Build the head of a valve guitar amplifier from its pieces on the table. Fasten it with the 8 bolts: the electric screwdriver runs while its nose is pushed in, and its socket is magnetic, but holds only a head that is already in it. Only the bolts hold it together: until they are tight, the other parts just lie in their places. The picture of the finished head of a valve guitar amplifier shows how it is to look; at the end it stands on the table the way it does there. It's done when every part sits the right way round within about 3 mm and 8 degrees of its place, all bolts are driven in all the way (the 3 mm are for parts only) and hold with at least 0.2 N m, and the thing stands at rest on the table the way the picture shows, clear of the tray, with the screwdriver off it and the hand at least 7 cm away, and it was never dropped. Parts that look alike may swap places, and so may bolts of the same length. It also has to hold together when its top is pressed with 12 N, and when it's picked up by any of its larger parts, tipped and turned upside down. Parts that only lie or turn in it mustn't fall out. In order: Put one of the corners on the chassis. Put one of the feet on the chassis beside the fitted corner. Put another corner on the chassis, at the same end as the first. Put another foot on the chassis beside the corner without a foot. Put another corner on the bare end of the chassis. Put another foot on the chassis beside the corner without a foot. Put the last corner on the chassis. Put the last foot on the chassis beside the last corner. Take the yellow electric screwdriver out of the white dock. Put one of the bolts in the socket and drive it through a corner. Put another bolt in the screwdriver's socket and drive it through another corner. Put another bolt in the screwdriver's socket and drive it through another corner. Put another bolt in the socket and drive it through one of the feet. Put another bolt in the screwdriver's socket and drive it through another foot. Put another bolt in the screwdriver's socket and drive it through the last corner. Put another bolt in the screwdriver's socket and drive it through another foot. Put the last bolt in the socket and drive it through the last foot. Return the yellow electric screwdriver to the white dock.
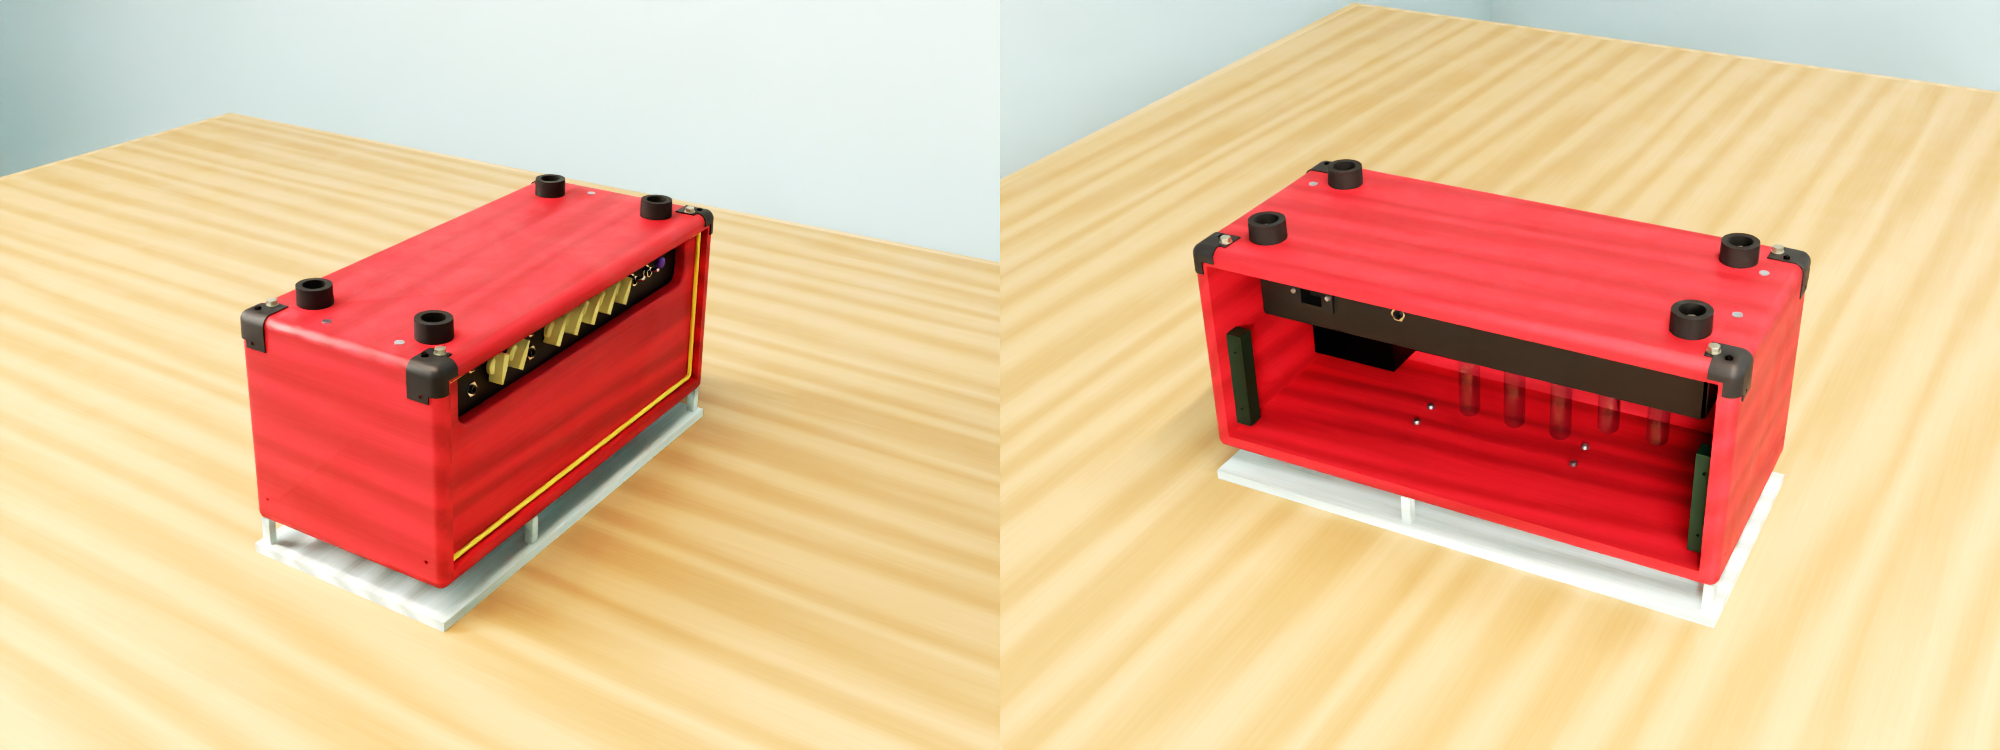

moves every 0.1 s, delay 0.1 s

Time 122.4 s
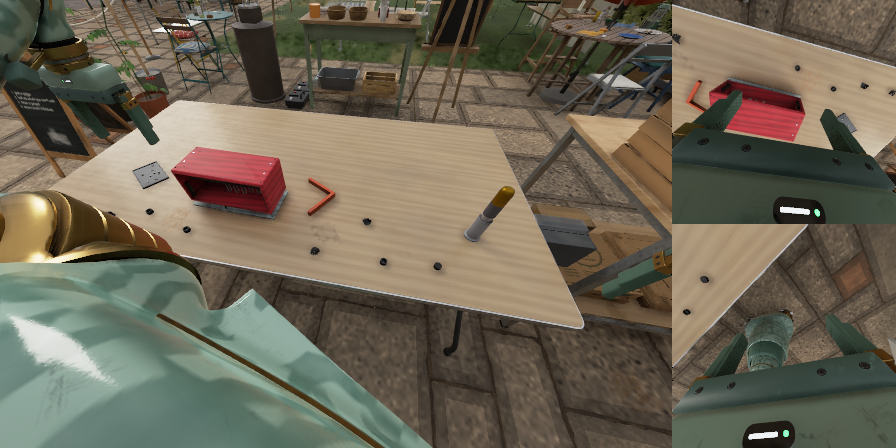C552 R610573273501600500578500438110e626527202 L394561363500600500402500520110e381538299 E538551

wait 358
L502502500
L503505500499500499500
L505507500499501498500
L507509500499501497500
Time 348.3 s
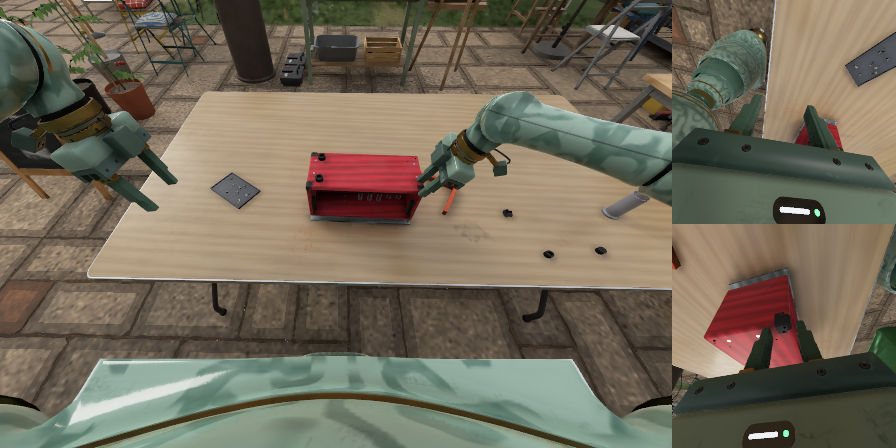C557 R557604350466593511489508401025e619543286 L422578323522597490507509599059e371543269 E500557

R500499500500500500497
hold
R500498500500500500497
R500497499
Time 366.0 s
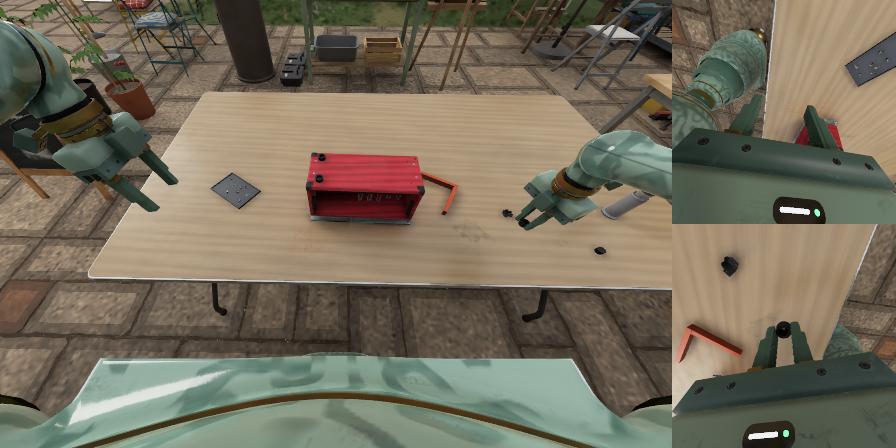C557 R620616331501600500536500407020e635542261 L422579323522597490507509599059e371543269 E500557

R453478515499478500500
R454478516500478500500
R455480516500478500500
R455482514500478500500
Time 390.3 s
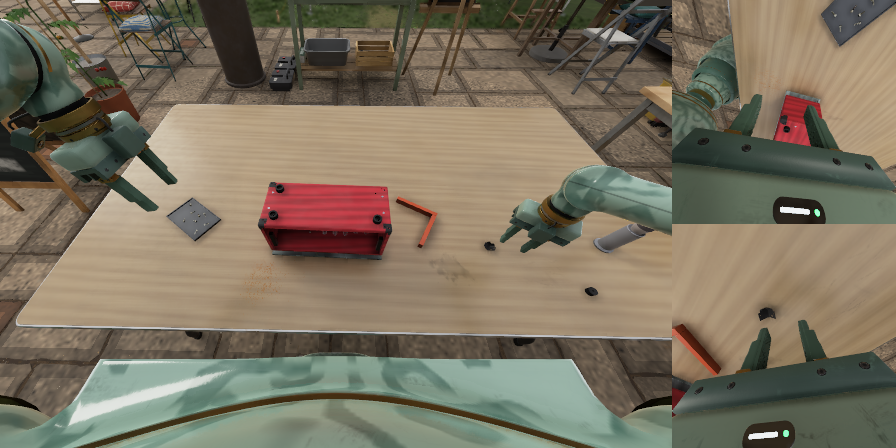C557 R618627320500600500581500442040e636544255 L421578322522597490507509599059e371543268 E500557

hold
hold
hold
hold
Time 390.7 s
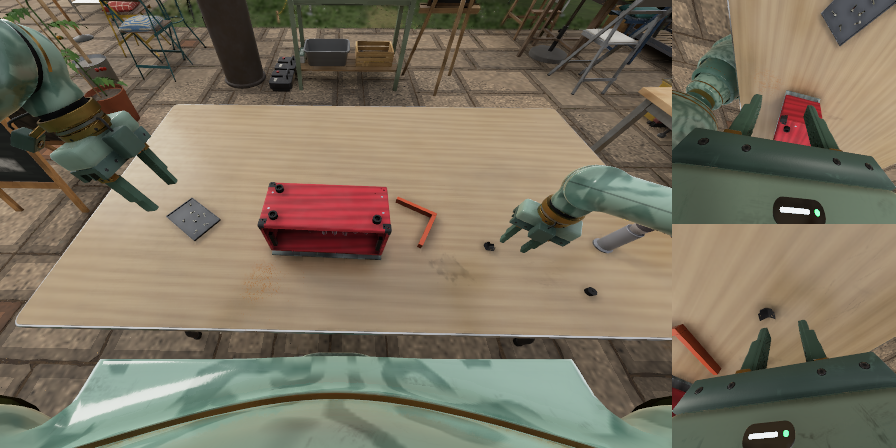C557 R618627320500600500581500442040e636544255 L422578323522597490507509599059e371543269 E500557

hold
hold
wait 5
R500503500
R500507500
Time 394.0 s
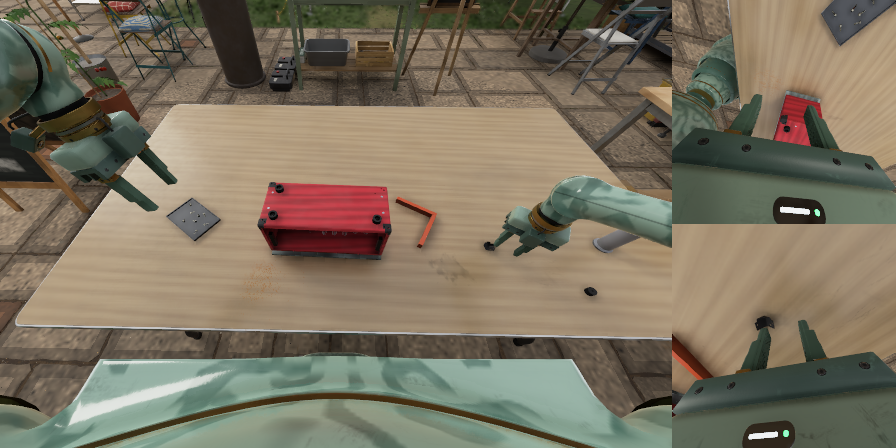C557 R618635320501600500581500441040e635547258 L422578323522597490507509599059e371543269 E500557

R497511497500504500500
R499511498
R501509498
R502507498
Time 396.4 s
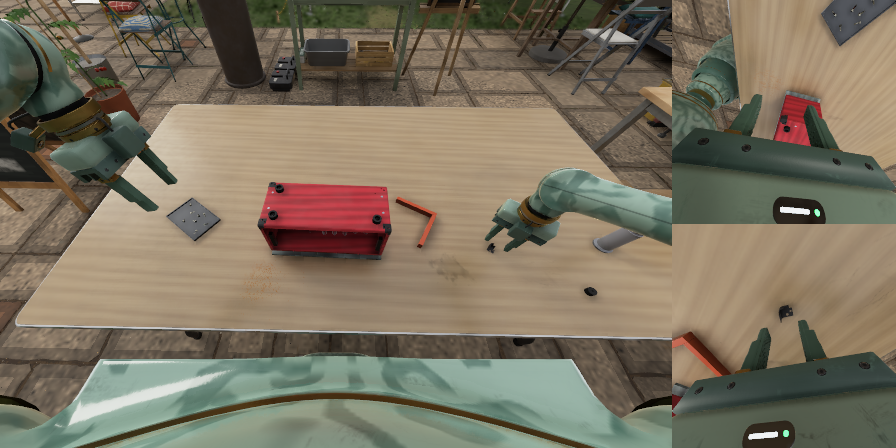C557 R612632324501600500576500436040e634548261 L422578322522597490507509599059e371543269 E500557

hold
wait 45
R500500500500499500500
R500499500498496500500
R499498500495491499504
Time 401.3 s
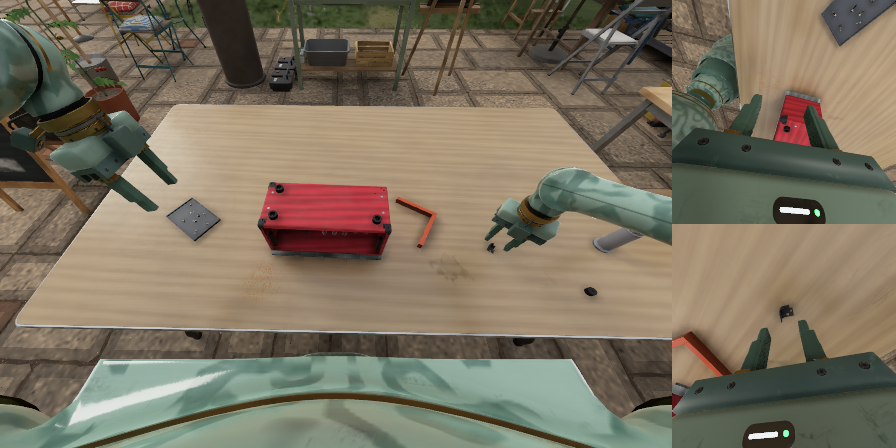C557 R612632324500600500577500436040e634548261 L422578323522597490507509599059e371543269 E500557

R498498501491484499500
R498498501487478499500
R498499500483472498500
R498499500482469498500
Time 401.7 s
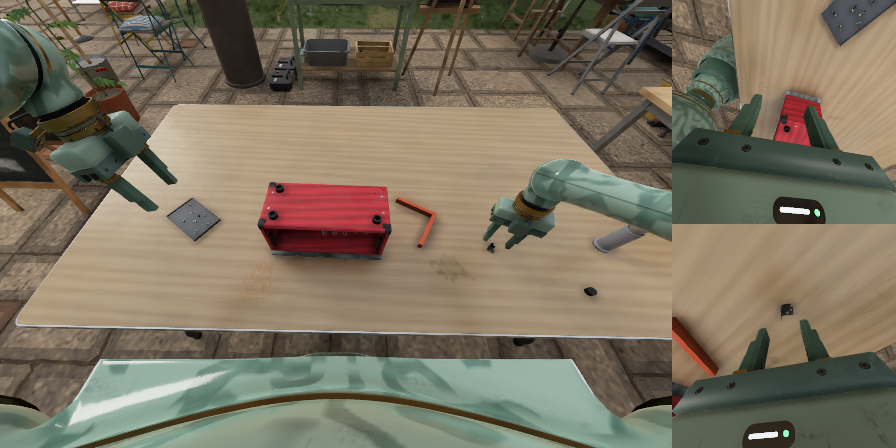C557 R611632324503599488589492455044e631550267 L422578323522597490507509599059e371543269 E500557

R499500501481467498500
R500501501481467498503
R500502501480467497500
R500502502481467497495
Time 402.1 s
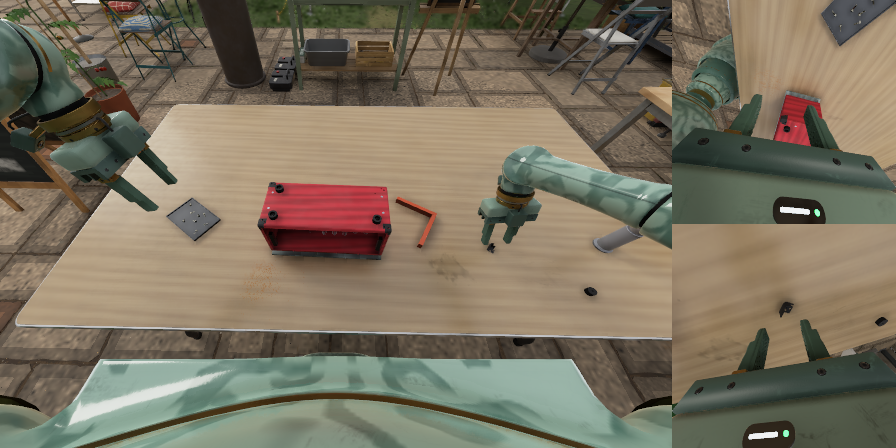C557 R611632324516592465599484505047e622553279 L422578322522597490507509599059e371543269 E500557

R500503504481467497500
R501504504481467497500
R500505504483471498500
R500505503486476498500
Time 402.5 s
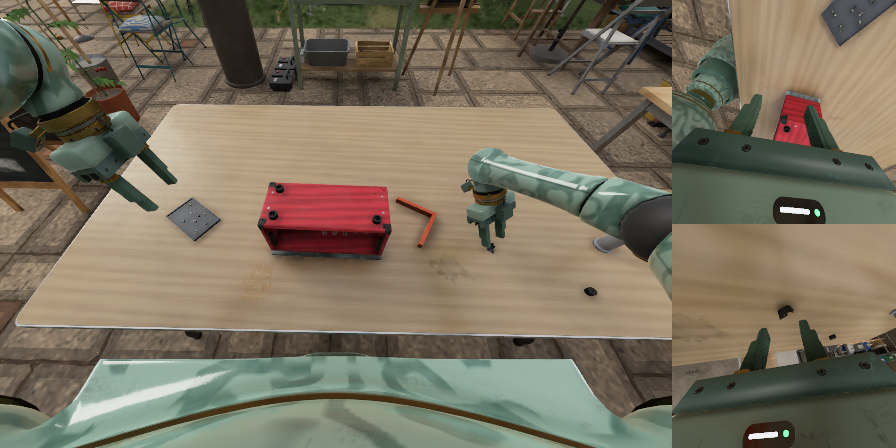C557 R611633325540579454583490555042e610558289 L422578322522597490507509599059e371543269 E500557

R500504502491482499500
R500502501494489499500
R500501500497495499500
hold
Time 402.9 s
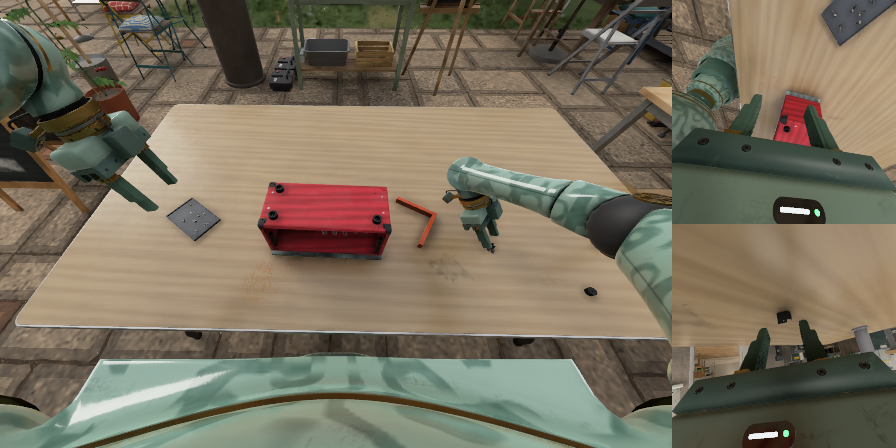C557 R611635326553571455565500576042e605562292 L422578323522597490507509599059e371543269 E500557

hold
hold
hold
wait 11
R501500499500500500490
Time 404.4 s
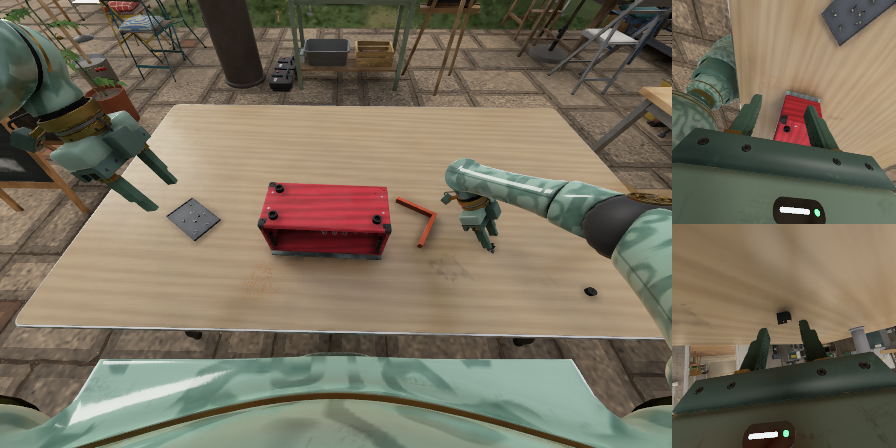C557 R611635326554571455564500577042e604562292 L422578322522597490507509599059e371543269 E500557

R503504498
R506508496501501500500
R507511494
R507511494
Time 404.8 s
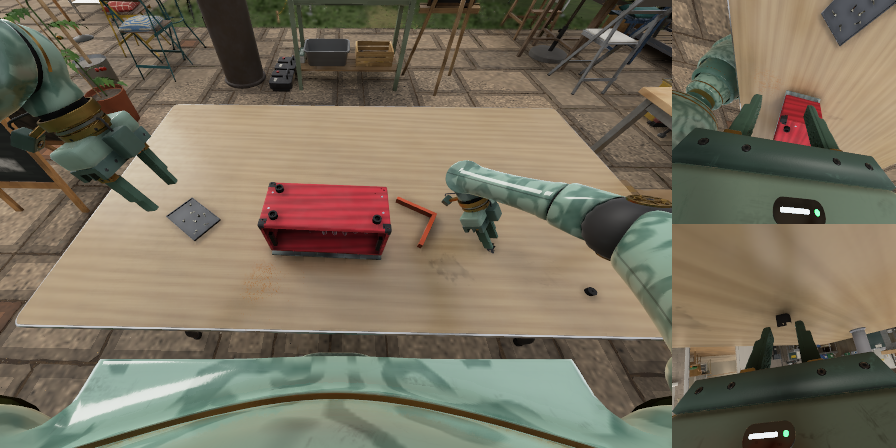C557 R612637326554571455564500576032e605563291 L422578322522597490507509599059e371543269 E500557

R504508496
R502504498
R501501499
hold
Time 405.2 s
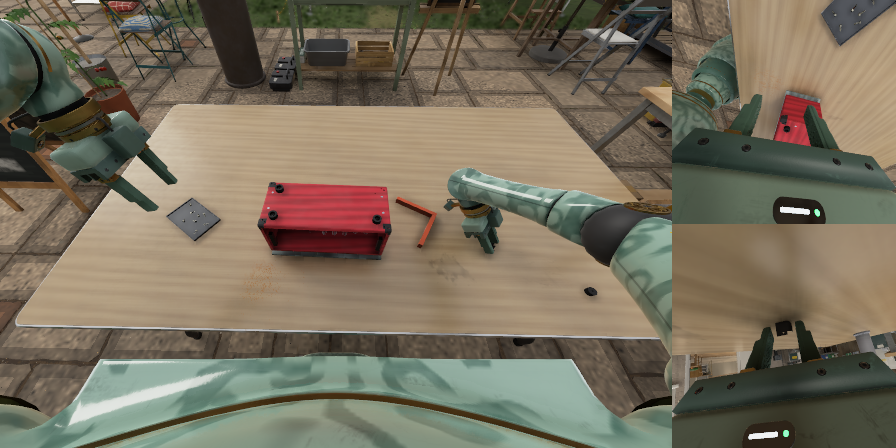C557 R615641324554571455565499576032e605565290 L422578322522597490507509599059e371543269 E500557

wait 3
R500500500
R501501500
R500501499
R500501499
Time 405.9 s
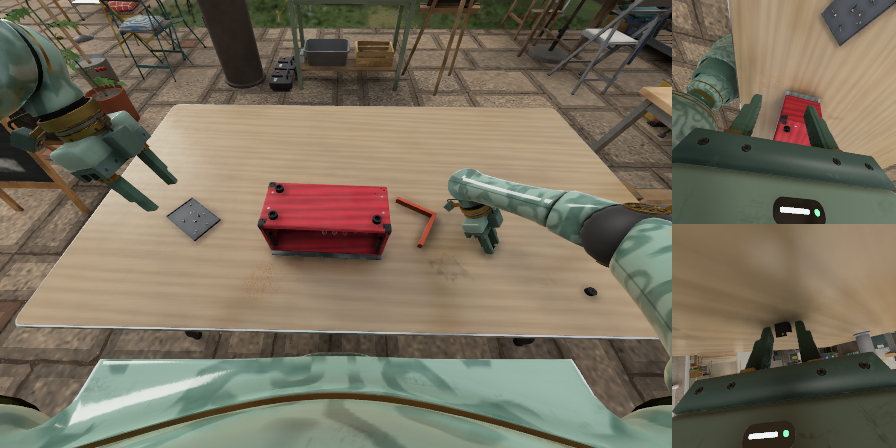C557 R615641324554571455565499576032e605565290 L422578323522597490507509599059e371543269 E500557

R500501499
R500502499
R500502499
R500500500
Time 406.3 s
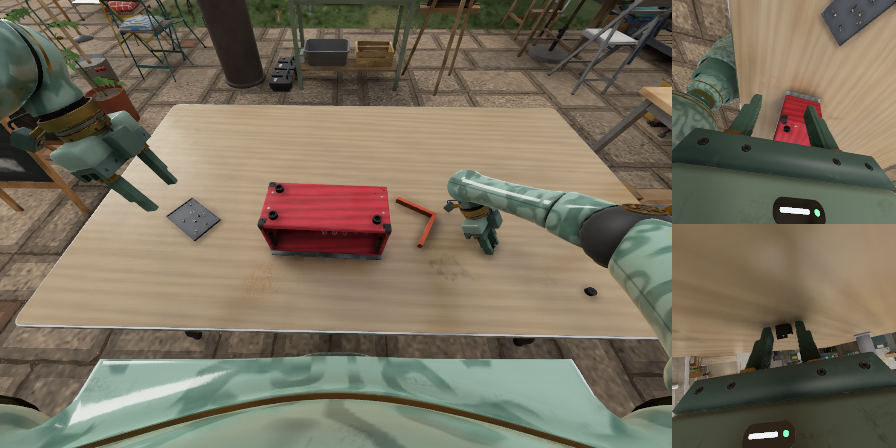C557 R615642324554571455565499576032e605565290 L422578323522597490507509599059e371543269 E500557

hold
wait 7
R500499499500501501500
hold
R500499500500500500500
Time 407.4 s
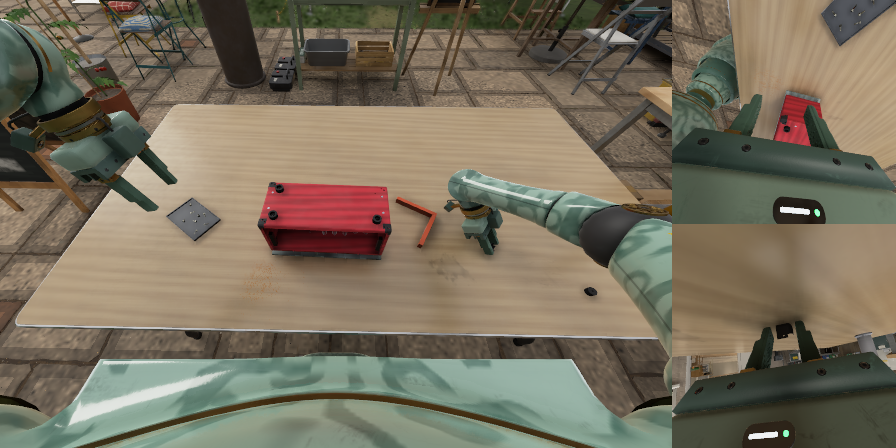C557 R615641324553571454565500576032e605565290 L422578322522597490507509599059e371543269 E500557

R500500500500500500497
R500500500500500500509
R500499500500500500497
hold
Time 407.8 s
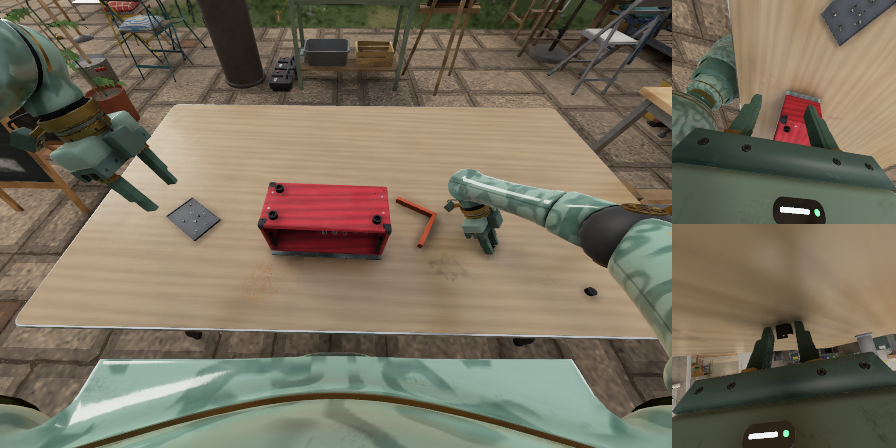C557 R615641324553571454565500576031e605565290 L422578322522597490507509599059e371543269 E500557

R501499499500500500497
R500500499
R500500500500500500497
R500500500
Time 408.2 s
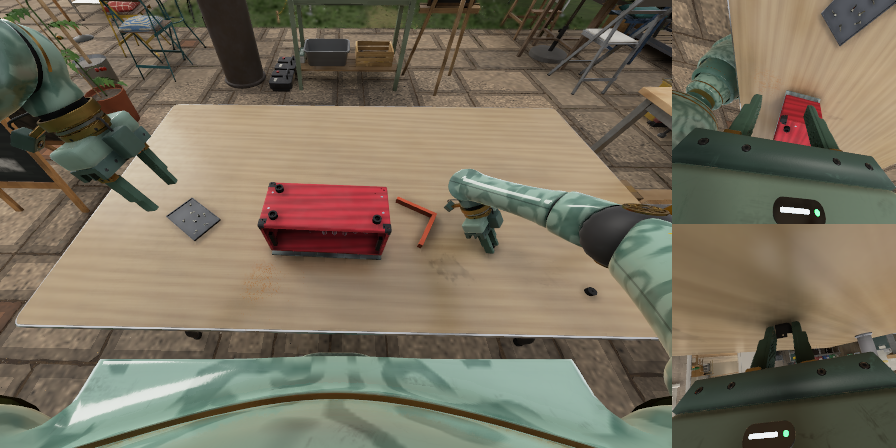C557 R615641324553571454565500576020e605565290 L421578323522597490507509599059e371543269 E500557

R500500500500500500497
hold
R500499499
R500499499500500500496
R500499500500500500509
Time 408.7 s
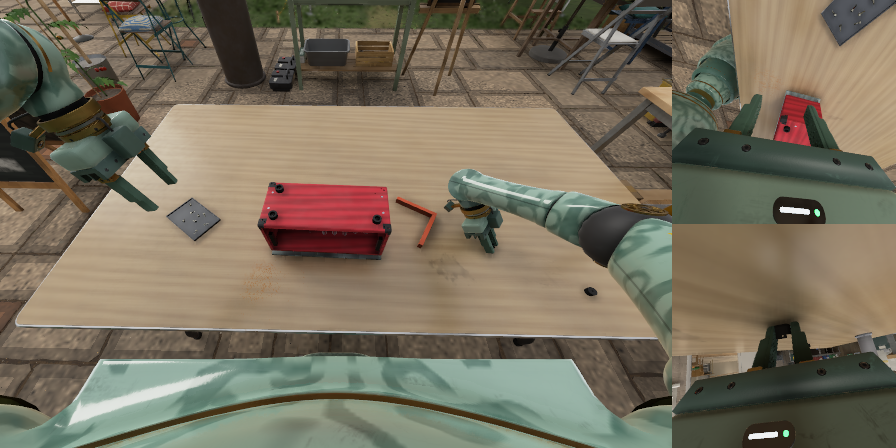C557 R615641324553571454565500576020e605565290 L422578322522597490507509599059e371543269 E500557

R500500500
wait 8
R500498500501500500500
R500497500502500502500
R500497499507500508500
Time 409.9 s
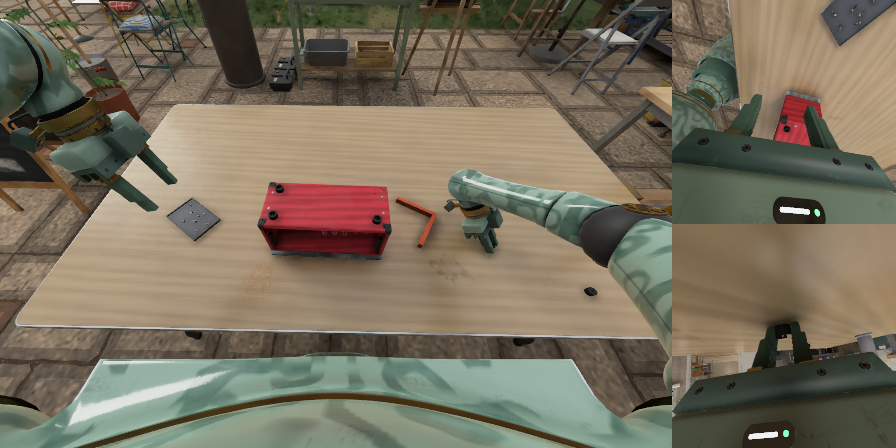C557 R615641324553571454565500576020e605565290 L422578322522597490507509599059e371543269 E500557

R501497499512500515500
R500497499516500520500
R499497500518500523500
R499498500519500524500
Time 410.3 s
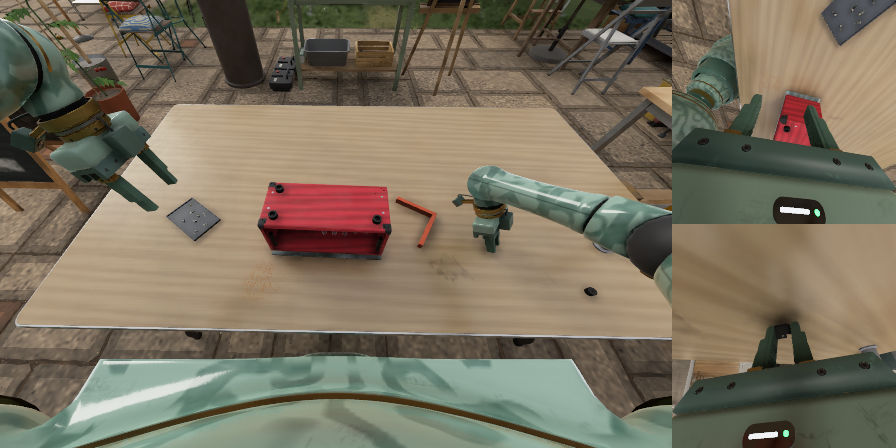C557 R615640324539586467565500576020e617561281 L421578323522597490507509599059e371543269 E500557

R499498500519500524500
R499498500519500523500
R500499501520500523500
R500499501520500524500
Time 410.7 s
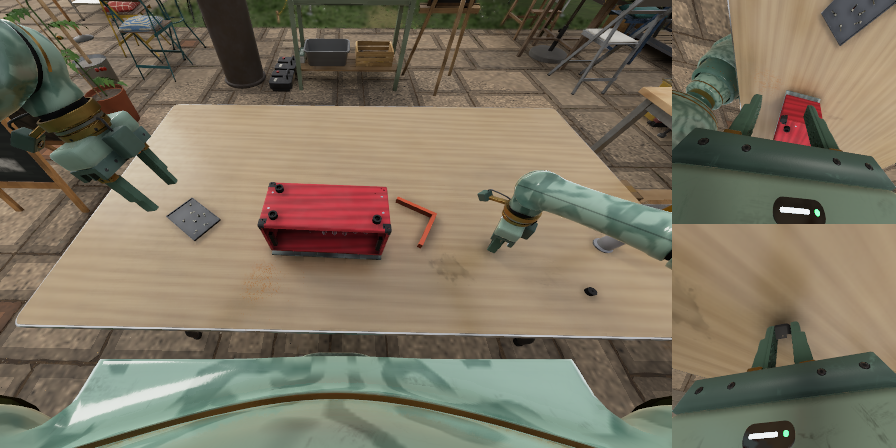C557 R614639324507600493565500576020e630556265 L421578323522597490507509599059e371543269 E500557

R500499500520500524500
R500499499520500524500
R500500499519500524500
R501500500517501521500
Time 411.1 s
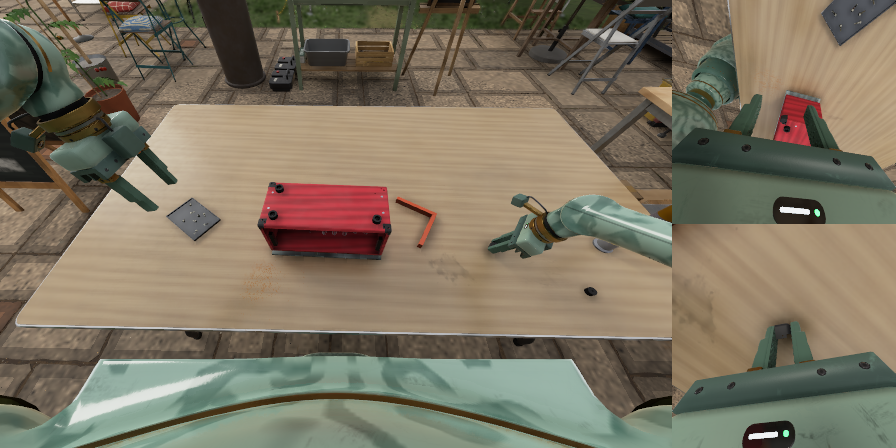C557 R614639324473594522564501577020e636551251 L421578323522597490507509599059e371543269 E500557

R502501501515501517500
R502502501510501510500
R501502500
R500501499501500501500
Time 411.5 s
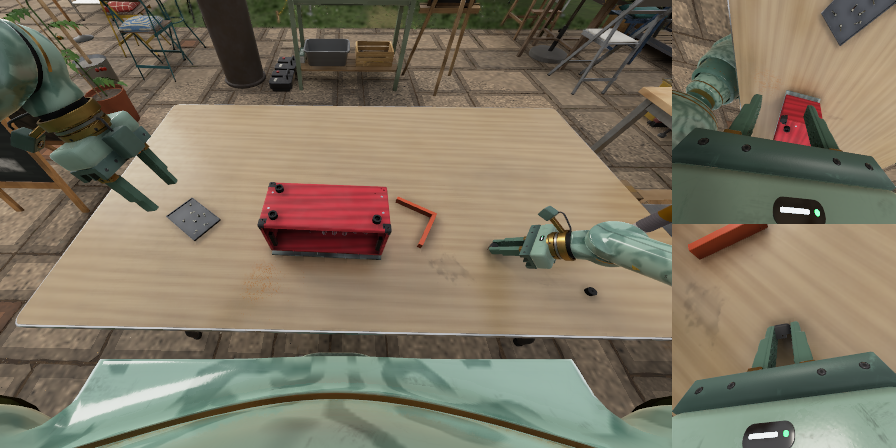C557 R614640325452578540565500576020e636552246 L421578323522597490507509599059e371543269 E500557

R500500499501500500518
hold
R500500500500500500500
hold
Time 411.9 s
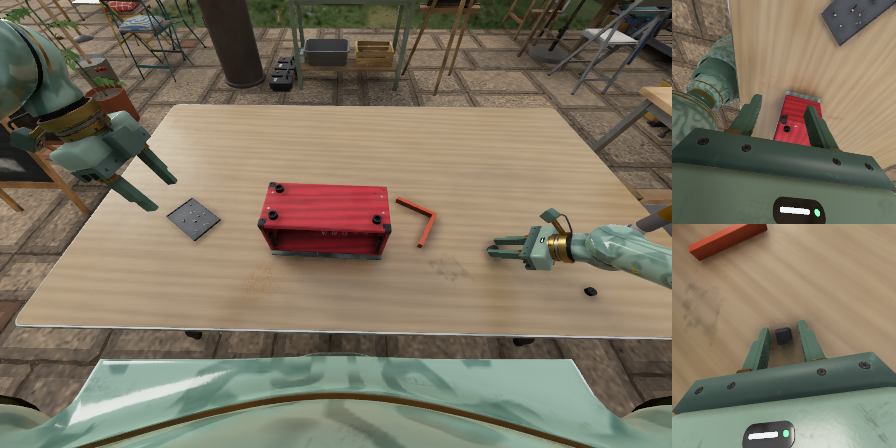C557 R614640324452577541565499576038e637553245 L421578323522597490507509599059e371543269 E500557

hold
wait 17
R500499499
R500496500
R500493501498500498505
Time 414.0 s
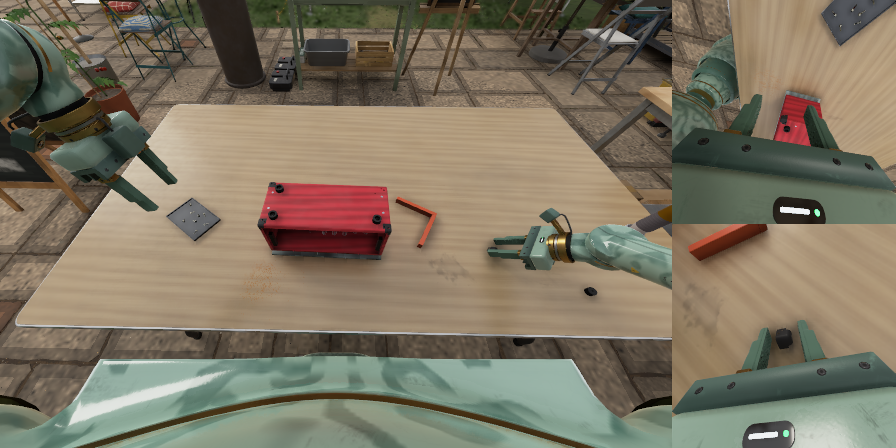C557 R614640324452577541565500576038e636553245 L422578323522597490507509599059e371543269 E500557

R499489501495500495500
R498488501491501490497
R498489500486501485500
R498491501483501480500
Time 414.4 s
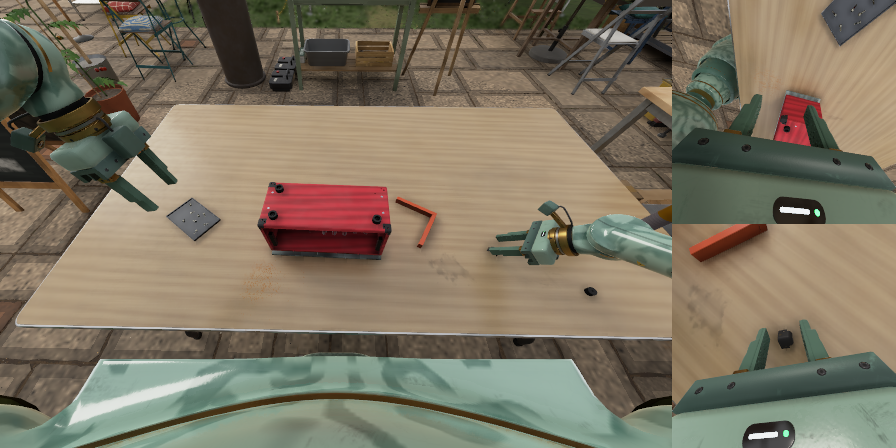C557 R614636325458584535565500576040e637549246 L421578323522597490507509599059e371543269 E500557

R499495501480501476500
R499497501479501475500
R499498501478502474500
R499499501479502474505
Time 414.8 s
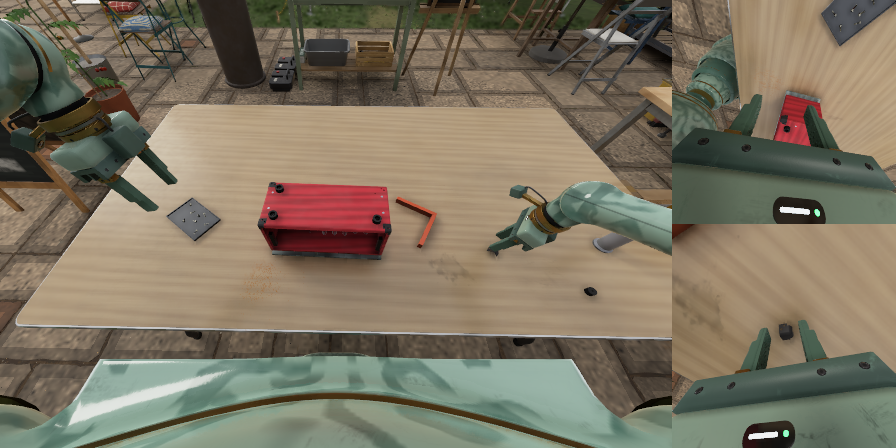C557 R613634325488599510567501575040e635551255 L422578323522597490507509599059e371543269 E500557

R499500501481501477500e476511543
R498500501483500480500
R499500501487500485497
R498501500492500491500
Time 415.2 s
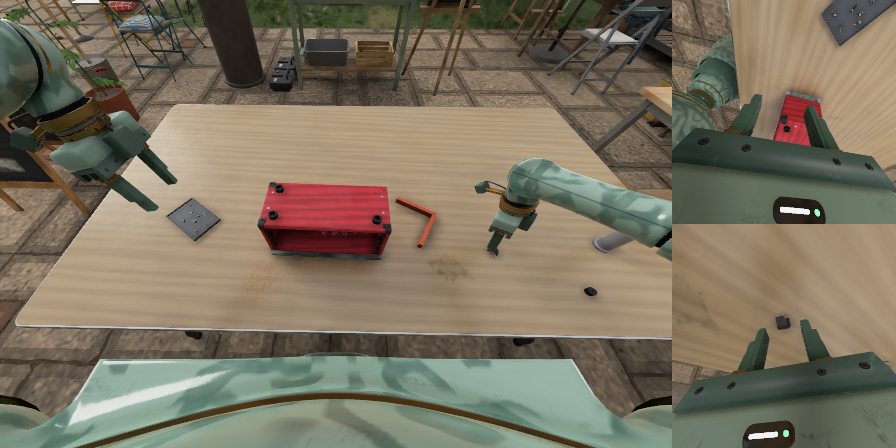C557 R613634326521596482568499573045e626556272 L422578323522597490507509599059e371543269 E500557

R499501499496500496500
hold
hold
hold
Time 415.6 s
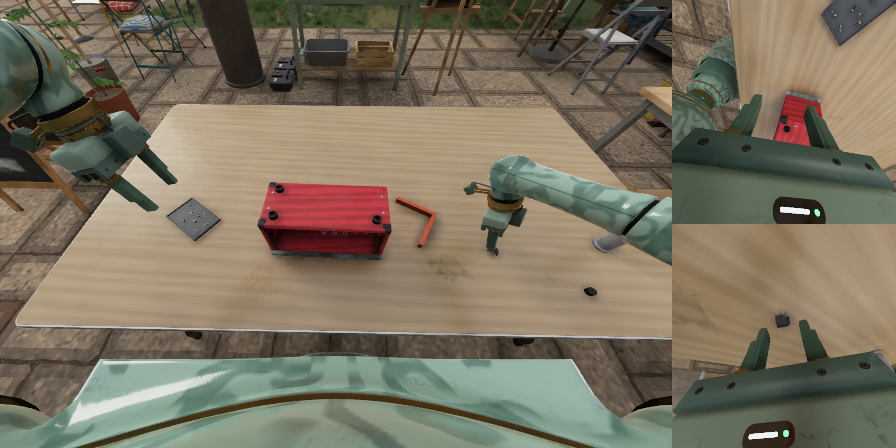C557 R613634326529592475568499573042e622557277 L422578323522597490507509599059e371543269 E500557

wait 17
R500499500500500500497
R501503498500500499509
R503509496500501499497
R504513494
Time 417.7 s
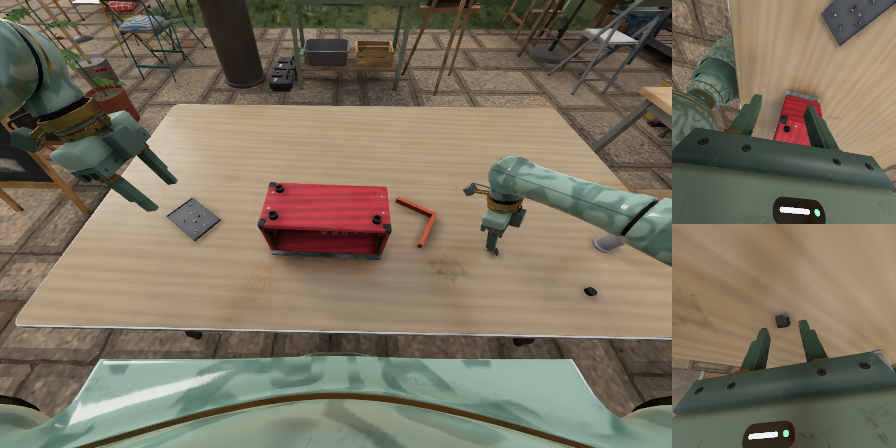C557 R613635325529592475568498573041e622557277 L422578323522597490507509599059e371543269 E500557

R504514493500501500500
R503511495500501500497
R502507497
R501502499501500500497
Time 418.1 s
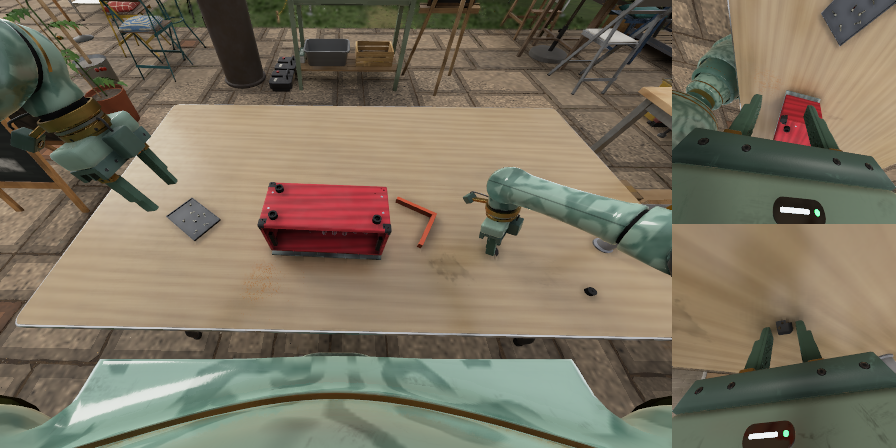C557 R614641323529592474569498572033e621560276 L422578323522597490507509599059e371543269 E500557

hold
hold
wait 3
R500501500500500500504
R500502500
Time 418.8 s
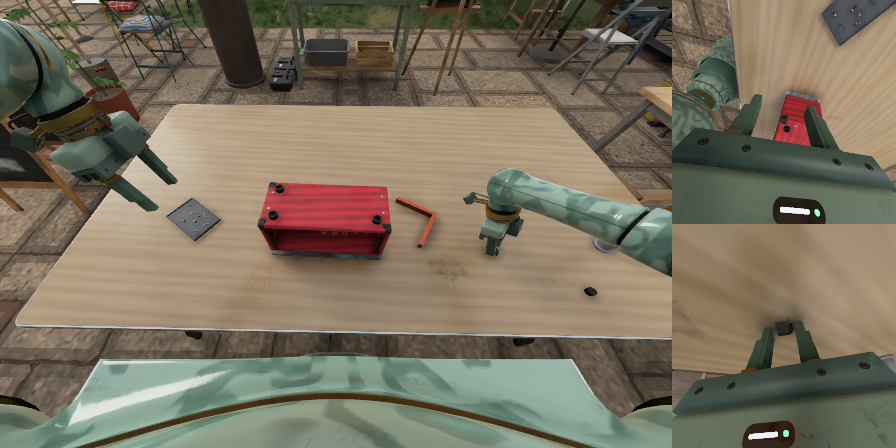C557 R615641323529592475569498572030e622560275 L422578323522597490507509599059e371543269 E500557

R500502500
R500502500500500500497
R500502499
R499502499
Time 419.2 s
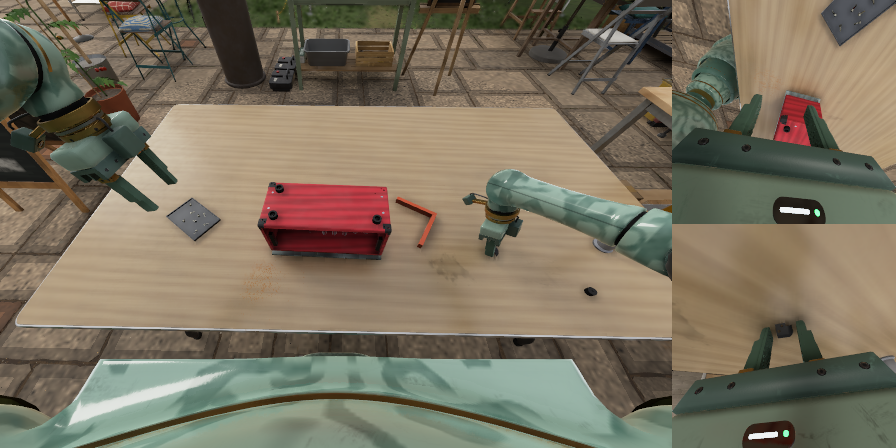C557 R615642323529592475569498572031e621560276 L422578323522597490507509599059e371543269 E500557

R500502500
R500500500
hold
hold
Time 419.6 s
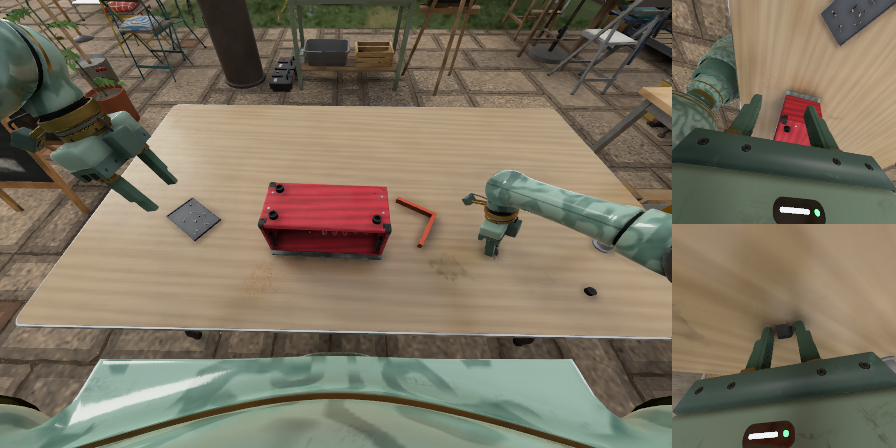C557 R615642323529592475569498572031e621561276 L422578323522597490507508599059e371543269 E500557

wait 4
R500499499
hold
R500498499
hold
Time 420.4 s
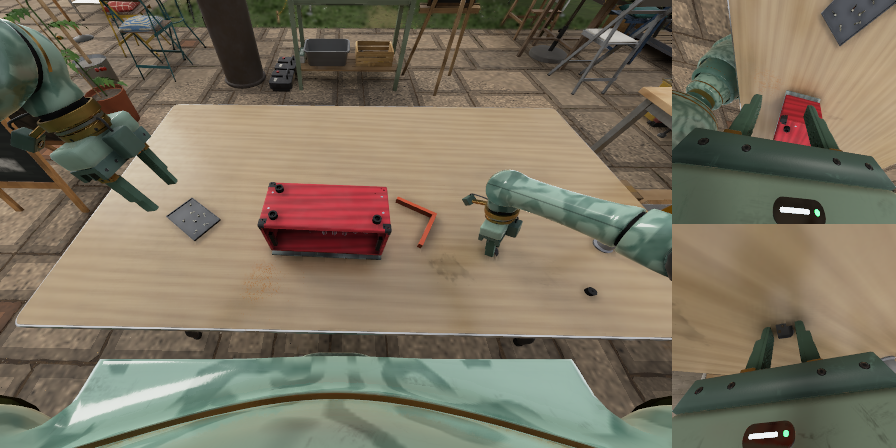C557 R615642323529592475569498572031e621560276 L422578323522597490507509599059e371543269 E500557

R500499500500500500497
R500500500500500500496
hold
R500500499500500500497
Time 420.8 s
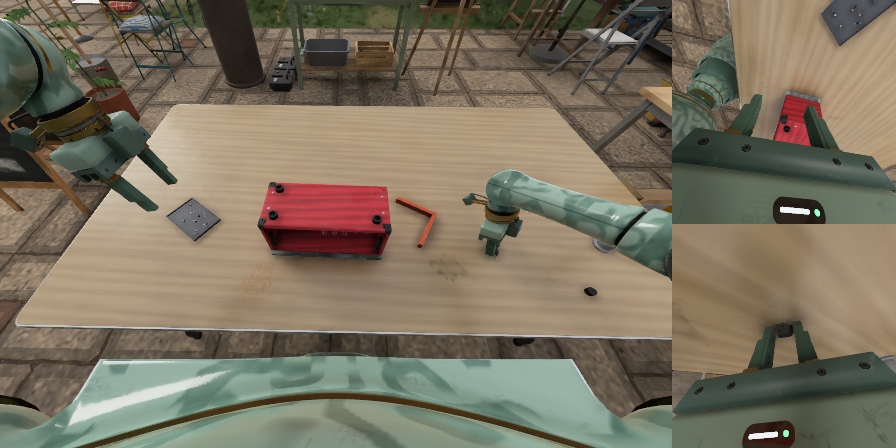C557 R615642323529592475569498572027e621560276 L422578323522597490507509599059e371543269 E500557

hold
R500499499500500500497
hold
R500500500500500500497
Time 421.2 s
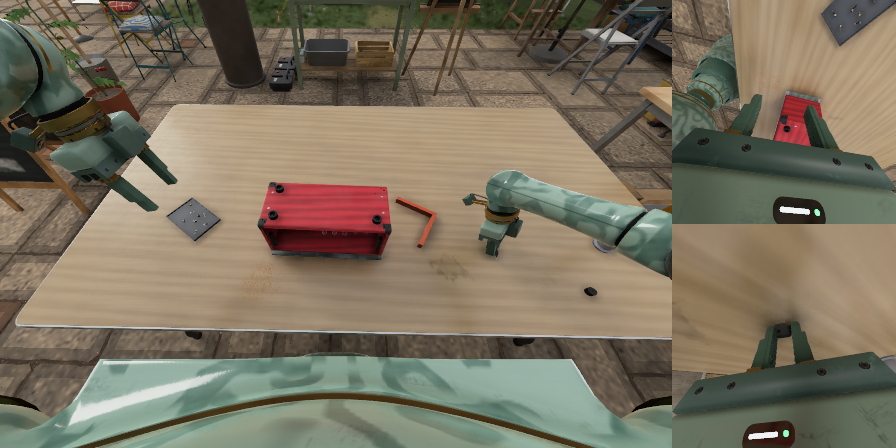C557 R615642323529592475569498572021e621560276 L422578323522597490507509599059e371543269 E500557

hold
R500500500
R500500500500499501496
R500500500500499501509
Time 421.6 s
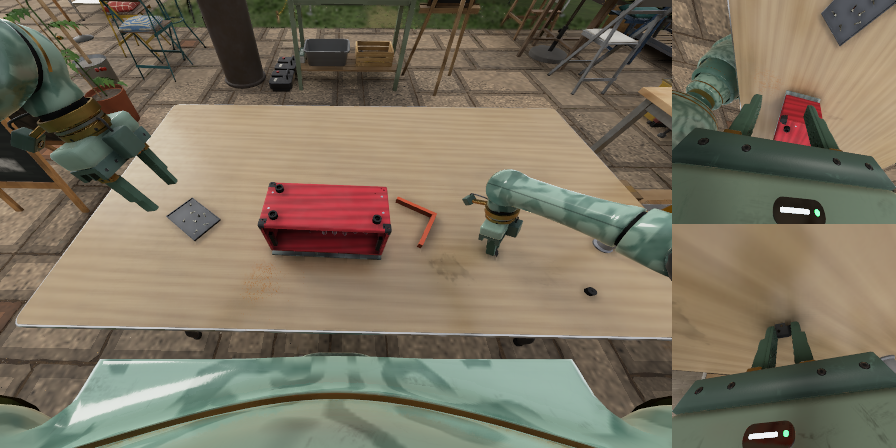C557 R615642323529592474569498572021e621560276 L422578323522597490507509599059e371543269 E500557

R500500500500500500500
hold
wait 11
R499497500
R499493500
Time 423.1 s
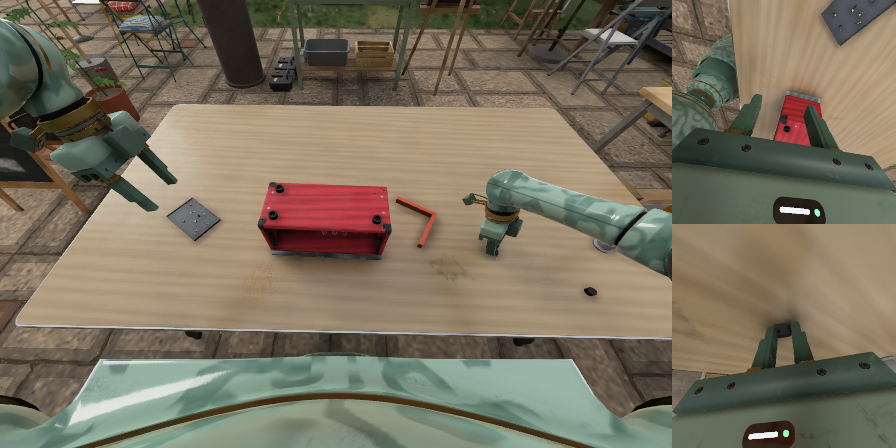C557 R615642323529592474569498572021e621560276 L422578323522597490507509599059e371543269 E500557

R497485501500499501500
R494478502500498503500
R486471504501498505500
R478467506501496507500
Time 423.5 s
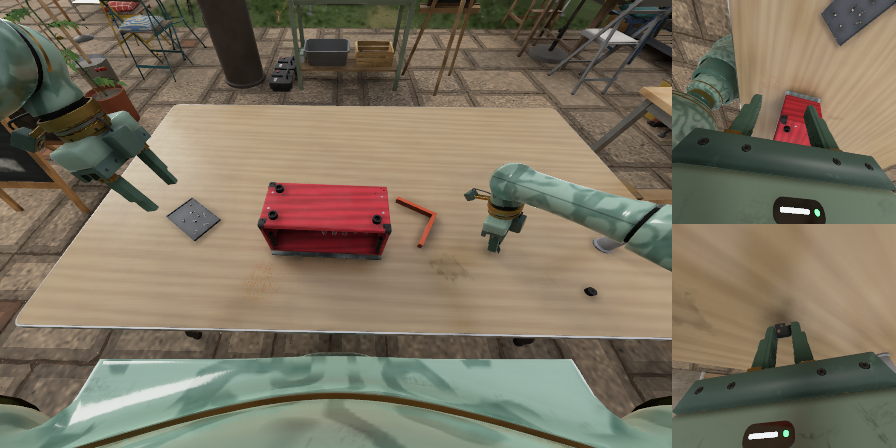C557 R613636323527593475568499573021e623558275 L422578323522597490507509599059e371543269 E500557

R470464509501494509500
R463465512501493511500
R459467513502492512500
R456468513503491513500
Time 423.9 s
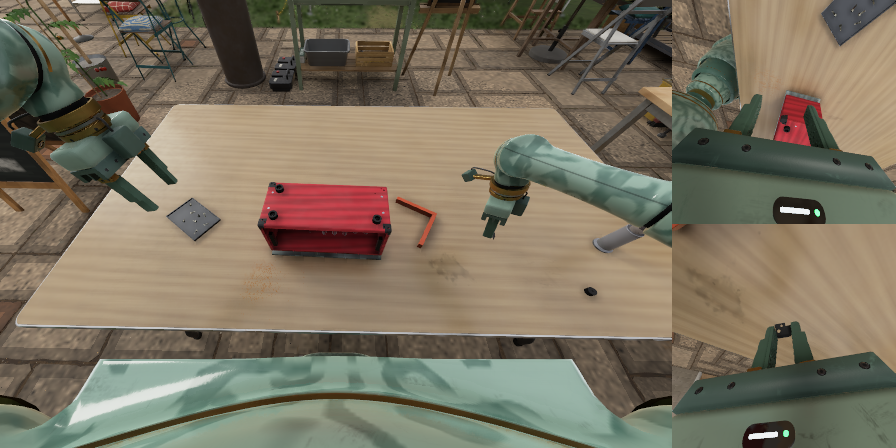C557 R601621327517596480562506579021e624552276 L422578323522597490507509599059e371543269 E500557

R456470514503491514500
R456472514503490514500
R455475515503489514500
R454476515503489513500
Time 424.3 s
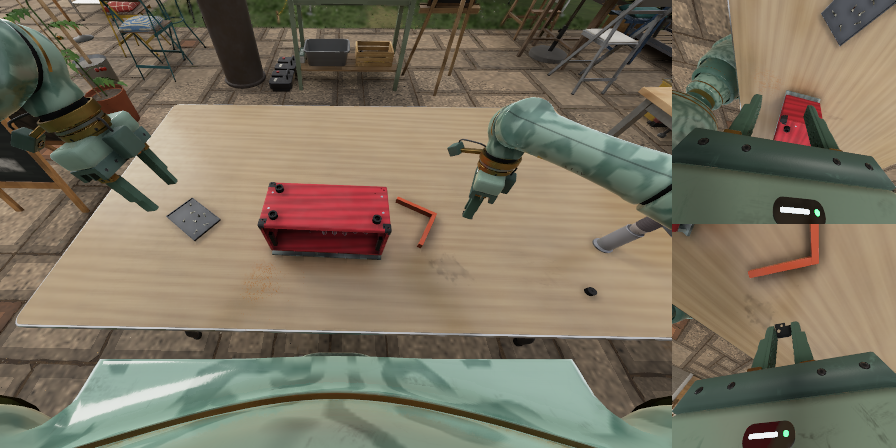C557 R582608334501599485548512587021e621549281 L422578323522597490507509599059e371543269 E500557

R452478516504489513500
R451482517504488514500
R450485516504488514500
R448486514505488514500
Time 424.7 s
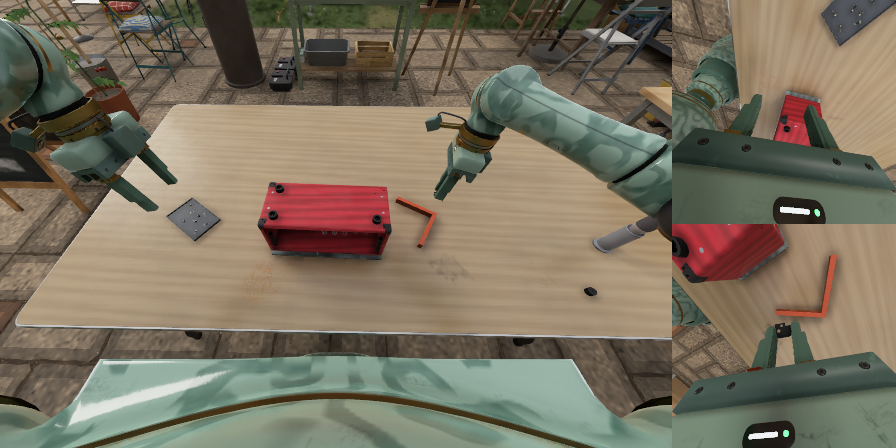C557 R562599341483598489529516594021e614550289 L422578323522597490507509599059e371543269 E500557

R450491512505488513500
R453498512504488511500
R463504509504491509500
R475507506503494507500
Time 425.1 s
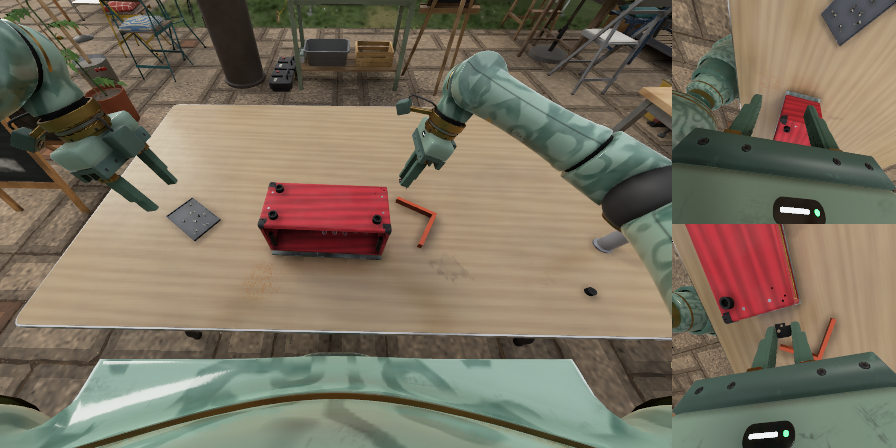C557 R541595347467594490509513599021e603553297 L422578323522597490507508599059e371543269 E500557

R487507503502496504500
R495505501
R499502500
hold
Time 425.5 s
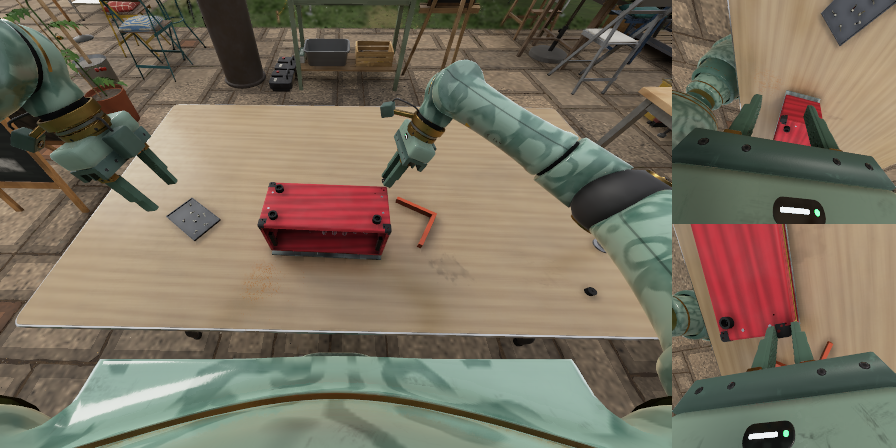C557 R533598349462592490501511599021e598556298 L422578323522597490507509599059e371543269 E500557

hold
hold
hold
R500500500
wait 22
R500501499501500501500
R500503499502501501500
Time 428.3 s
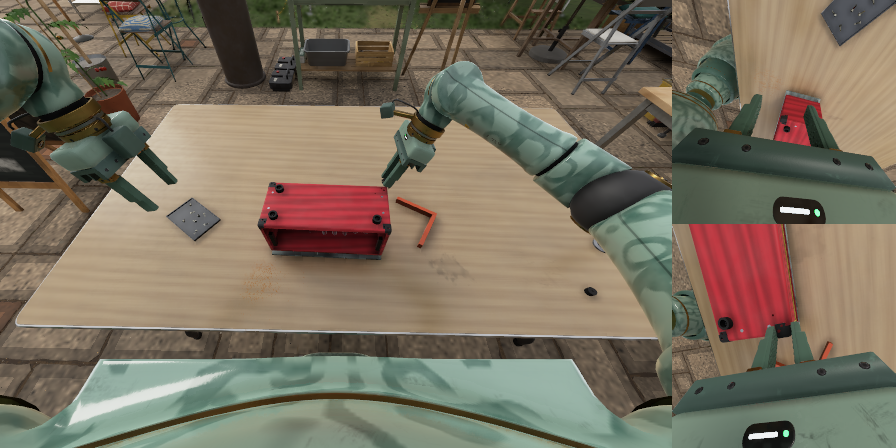C557 R533598349462592491502511599021e598557298 L422578323522597490507509599059e371543269 E500557

R501504499503501500500
R502505500503501500500
R502505501
R501505500501500500500
